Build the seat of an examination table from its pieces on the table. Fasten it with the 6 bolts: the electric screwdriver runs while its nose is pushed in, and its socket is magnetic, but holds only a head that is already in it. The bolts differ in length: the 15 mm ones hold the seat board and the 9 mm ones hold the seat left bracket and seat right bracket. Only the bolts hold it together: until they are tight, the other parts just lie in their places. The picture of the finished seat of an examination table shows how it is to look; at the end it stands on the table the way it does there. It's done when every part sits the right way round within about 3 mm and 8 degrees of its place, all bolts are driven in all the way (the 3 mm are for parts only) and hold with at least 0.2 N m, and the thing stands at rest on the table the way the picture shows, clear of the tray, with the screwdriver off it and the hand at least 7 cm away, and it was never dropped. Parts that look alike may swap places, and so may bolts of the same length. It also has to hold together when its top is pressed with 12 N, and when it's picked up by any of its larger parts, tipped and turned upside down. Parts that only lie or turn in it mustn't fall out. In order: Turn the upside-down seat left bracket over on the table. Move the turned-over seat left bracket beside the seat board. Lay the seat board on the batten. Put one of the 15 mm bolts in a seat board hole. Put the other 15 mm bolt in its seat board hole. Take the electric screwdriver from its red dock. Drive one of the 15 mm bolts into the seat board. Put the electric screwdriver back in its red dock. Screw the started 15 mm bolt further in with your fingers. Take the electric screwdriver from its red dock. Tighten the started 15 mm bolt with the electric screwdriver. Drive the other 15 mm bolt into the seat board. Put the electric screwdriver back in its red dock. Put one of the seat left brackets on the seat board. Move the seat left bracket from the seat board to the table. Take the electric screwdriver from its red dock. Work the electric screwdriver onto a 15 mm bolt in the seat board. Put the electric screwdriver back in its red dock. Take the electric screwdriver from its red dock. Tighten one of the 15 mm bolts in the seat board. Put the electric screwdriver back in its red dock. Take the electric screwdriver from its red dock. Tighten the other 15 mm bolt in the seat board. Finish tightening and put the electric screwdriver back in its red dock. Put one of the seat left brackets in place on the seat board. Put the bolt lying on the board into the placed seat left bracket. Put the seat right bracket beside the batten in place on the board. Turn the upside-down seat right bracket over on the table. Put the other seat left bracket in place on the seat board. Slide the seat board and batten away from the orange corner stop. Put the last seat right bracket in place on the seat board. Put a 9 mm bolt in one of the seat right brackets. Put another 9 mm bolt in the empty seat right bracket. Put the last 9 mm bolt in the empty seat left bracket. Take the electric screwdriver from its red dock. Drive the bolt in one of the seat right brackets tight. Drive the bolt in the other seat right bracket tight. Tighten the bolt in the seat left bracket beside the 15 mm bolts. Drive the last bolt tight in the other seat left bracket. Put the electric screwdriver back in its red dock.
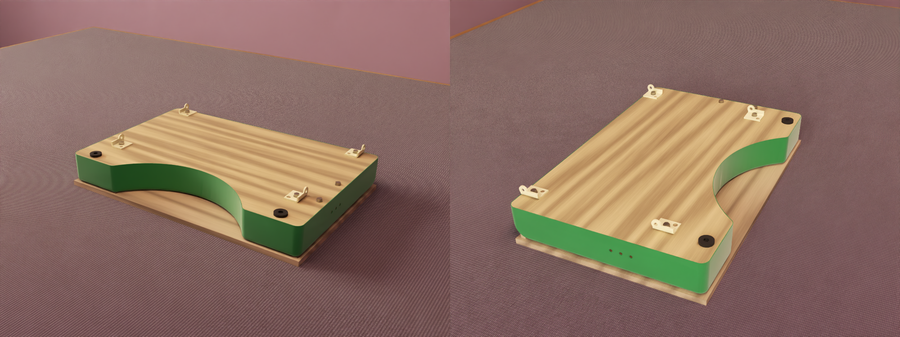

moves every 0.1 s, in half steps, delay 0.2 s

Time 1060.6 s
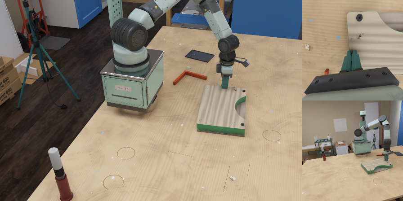C536 R577737599500600500491500400005e534618633

hold
hold
hold
R499502498
R499498498
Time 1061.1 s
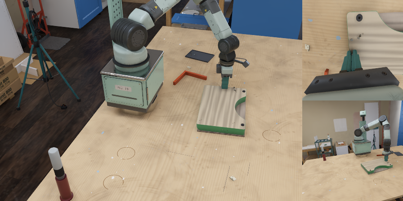C536 R577737599500600500491500400005e534618633

R497498499500500500514
R497498499500500500508e496504508
hold
hold
hold
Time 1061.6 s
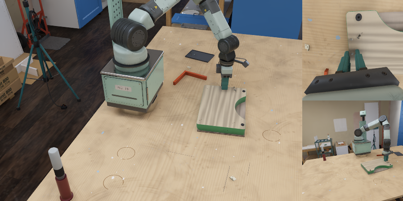C536 R577737599500600500491500400014e533619634

hold
R499488498
R496468495
R480454479500496500505
R452452455498490501500
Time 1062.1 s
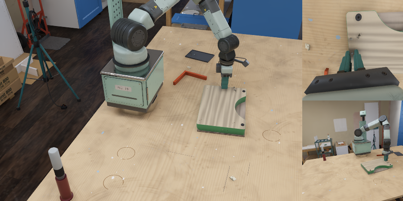C536 R576734599500600500491500400013e532616634

R431456435500484500500
R423466425500482500500
R426474422500482500503e501450449
R427474418498482501500
R429474413498482501503
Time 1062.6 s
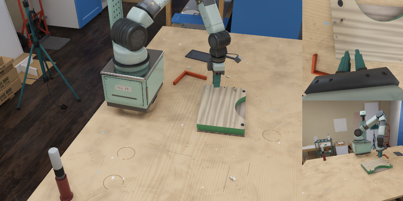C536 R560724583501600500504500400021e530601624

R431476412501480502500
R435478411501480502503e511470430
R439478411500482500500
R442476408498482501500
R447476402498482501500
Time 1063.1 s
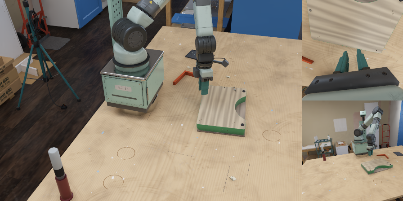C536 R543718560500600500521500402027e532592606

R445476398501482502504e511488422
R447478402500484500500
R442478406500484500503
R433480413498484501500
R425480418498484501500
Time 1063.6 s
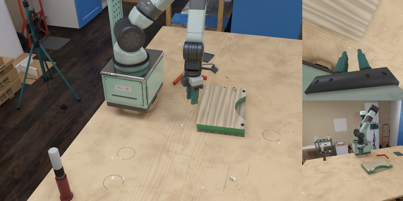C536 R528712536500600500535500406034e533588584

R418480423500486500500e485490422
R410478426501486502504
R409480434501486502500
R403478441498484501503
R399478449498484501500
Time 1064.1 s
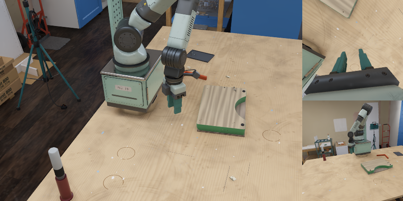C536 R507706516500600500548500412038e528585564

R396476458500482500500
R398476468500482500500
R398474468501482502505
R399474459501482502500e454494448
R403474447501482502503
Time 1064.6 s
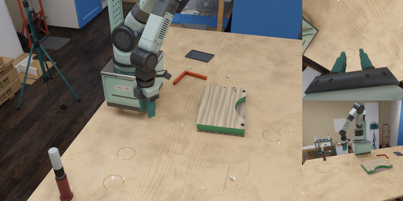C536 R480700506500600500561500421046e514580547

R410474436498482501500
R414474431498482501503
R417474427500482500500e464520439
R417476425501482502500
R417476425500482500500
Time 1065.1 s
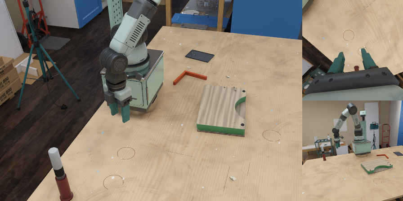C536 R457693490500600500573500432052e502582532

R417474425500482500500
R413474422498482501500
R418474423498482501500
R418476423500484500500e445536445
R418476423500482500500
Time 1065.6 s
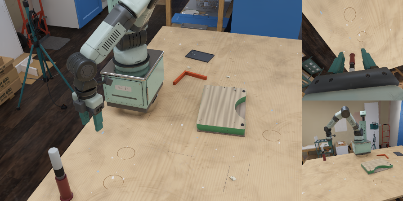C536 R435687470500600500583500444052e489588517

R418476423498482501500
R425478431498484501500
R429484436498486501500
R447496453500488500500
R467512471
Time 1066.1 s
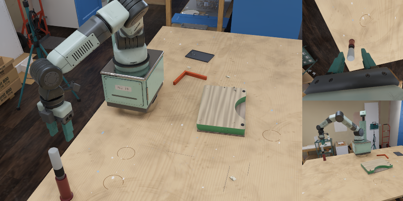C536 R415681452500600500590500457052e472598505

R487518488498496501500
Re502510493
hold
hold
R500500500
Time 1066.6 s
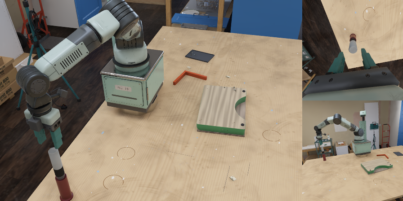C536 R410683448499600500592500461052e468603502

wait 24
R500500500500500500496
R500514500
R502532499
R502554499
R500566500
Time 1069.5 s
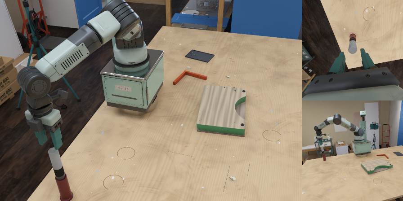C536 R411686448499600499592500461048e468604502

R498576501
R500576500
R500564500
R498550501
R498528501
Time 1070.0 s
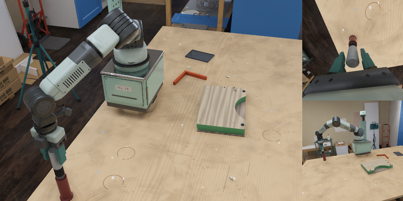C536 R411704448499600500592500461048e467611497

R500512500
hold
R500500500500500500460
R500500500500500500460
R500500500500500500460
R500500500500500500460
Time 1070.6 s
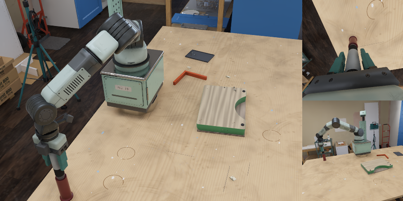C536 R410708448499600499592500461048e466613496

R500500500500500500467
hold
hold
hold
hold
hold
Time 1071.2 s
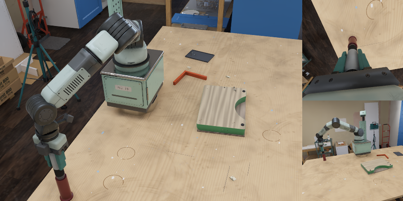C536 R411708448500600499592500461032e466613496

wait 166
R498498501
R498484501
R499462503
R501426502e514470514
R504402501
R504386501
R506386504
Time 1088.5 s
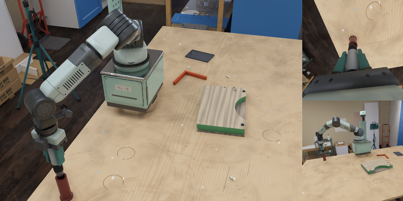C536 R410698448499600499592500461032e468607499

R523408524500498500500
R551450550502496499500
R577480568502494499500
R588496575500492500500e571442562
R586502576500492500500
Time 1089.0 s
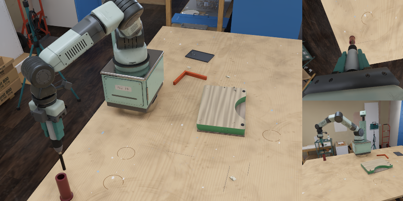C536 R418677455499600500593500462032e477592511

R588504575500492500500
R586504576502492499500
R590506576502492499500
R589506577502492499500e541460579
R590506576500492500500
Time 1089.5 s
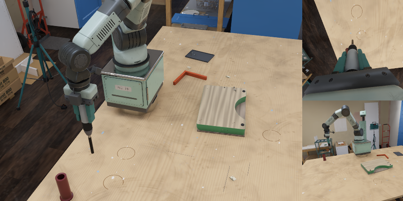C536 R440678475499600499595500469032e491579529

R589506579500492500500
R589506579502492499500
R589508577502492499500
R590508574502492499500e508476584
R592506569500492500500
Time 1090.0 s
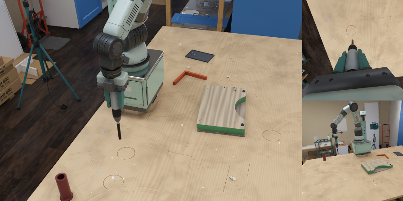C536 R463680494499600499597501476032e496570552

R596506562499492498500
R600506556499492498500
R601506551502492499500e520500557
R598506550502492499500
R598506557502492499500
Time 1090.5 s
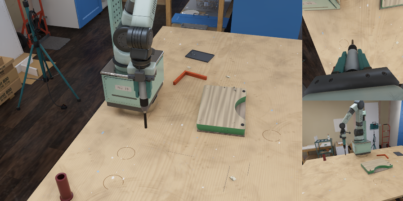C536 R488682511500600499598500482032e499567570

R599508565500492500500
R596508568500492500500
R590506574499492498500e516508562
R585504578501492497500
R577506585502494499500
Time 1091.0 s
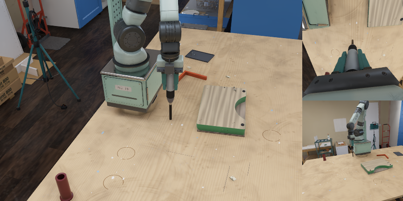C536 R513685526499600499599501489032e504568585

R569506592500494500500
R564506598500492500500
R565506600499492498500
R568506597502492499500
R574506595502492499500e505524564
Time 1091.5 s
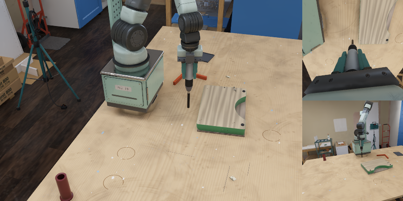C536 R531686550500600499600500496032e503571602

R579506591502492499500
R582506582499490498500
R585504580500490500500
R585504578500492500500
R587506580502492499500e527542548
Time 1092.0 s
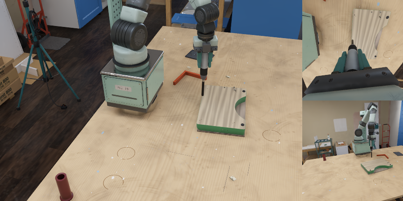C536 R550688572500600499600500503032e506578617

R589508577501492497500
R582510571500492500500
R573512563500494500500
R553520543502496499500
R529526522
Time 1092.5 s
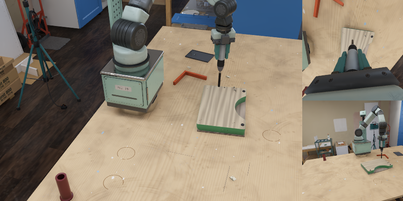C536 R571691592500600499599501510032e513589628

R511522507
hold
R502500499
hold
hold
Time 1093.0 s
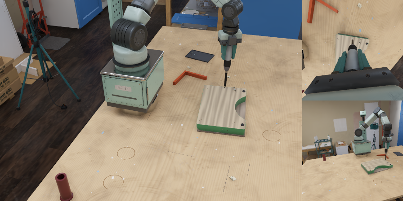C536 R577695597500600500599500511032e516592629

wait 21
R499502503
R498504507
R499506509
R501504508
R500504506
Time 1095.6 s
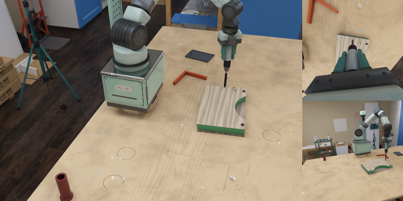C536 R577696598500600500599500511032e516593629

R500504506
hold
R501502502
hold
R500502500
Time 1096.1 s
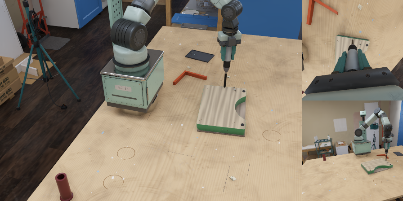C536 R577697599500600500599500511032e517593630

R500502500
R500504500
hold
R500502500
R500504500
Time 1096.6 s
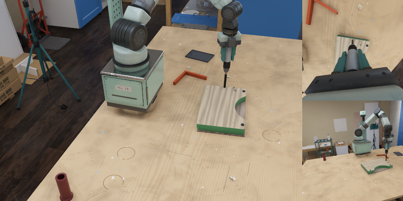C536 R577698599500600500599500511032e517594630

R500498500
hold
hold
hold
hold
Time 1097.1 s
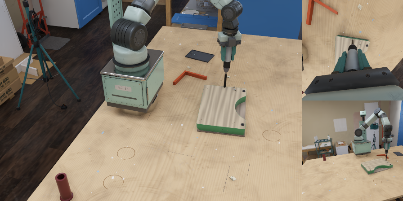C536 R577698599500600500599500511032e517594630

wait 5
R500502500
R500510500
R500514500
R500506500
R501498502
R500496500
R500500500
hold
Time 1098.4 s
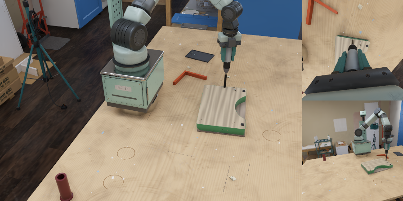C536 R577698599500600500599500511032e517594630

hold
hold
hold
hold
hold
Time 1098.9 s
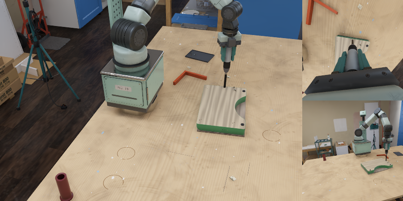C536 R577698599500600500599500511032e517594630

hold
hold
R500498500
hold
hold
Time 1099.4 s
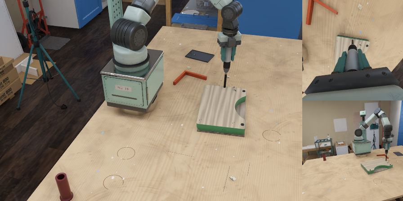C536 R577698599500600500599500511032e517594630

R500504500
R500512500
hold
R500498500
R500492500
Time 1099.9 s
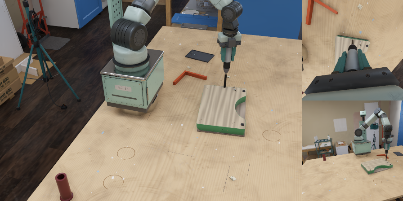C536 R577699599500600500599500511032e518594630

R500502500500500500500
hold
hold
hold
hold
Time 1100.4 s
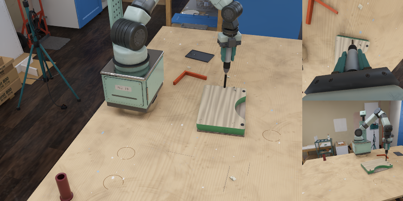C536 R577699599500600500599500512032e517594630

hold
hold
hold
hold
R500504500
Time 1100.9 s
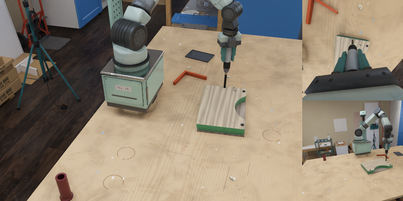C536 R577699599500600500599500512032e517594630

R498506501
R498508501
R500510500
R500510500
R500508500
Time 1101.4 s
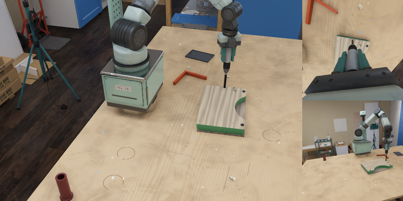C536 R577699599500600500599500512032e518594630

R500508500
R500508500
R500508500500504500500
hold
hold
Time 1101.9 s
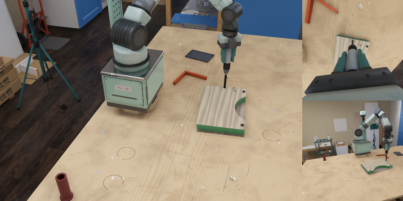C536 R577700599500600500599500514032e518594630

hold
hold
hold
hold
hold
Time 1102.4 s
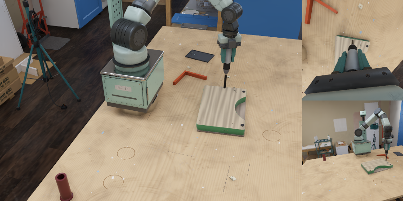C536 R577700599500600500599500512032e518594630

hold
hold
hold
hold
hold
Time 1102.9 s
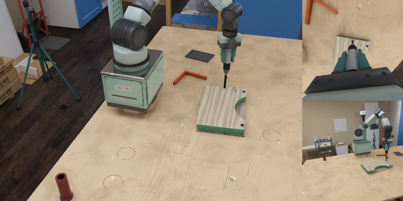C536 R577700599500600500599500512032e518594630

hold
hold
R500506500
R500498500
R500486500
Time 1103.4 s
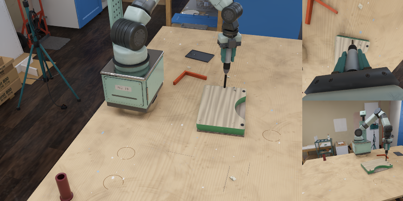C536 R577700599500600500599500512032e518594630

R506470498499494498500
R516458497499484498500
R535460490500462500500
R549474483500442500500e528500471
R552484480500436500500
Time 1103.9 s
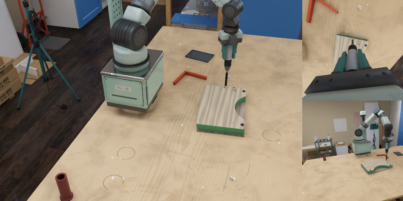C536 R579693598501600500598500520032e517591627

R547492482500444500500
R530508487500466500500
R511522496
R502520499
R500508500500500500500
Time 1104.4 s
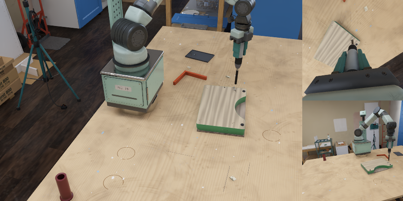C536 R590692594500600500581500559032e524593621

hold
hold
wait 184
R498498501
R497500503
R496500506
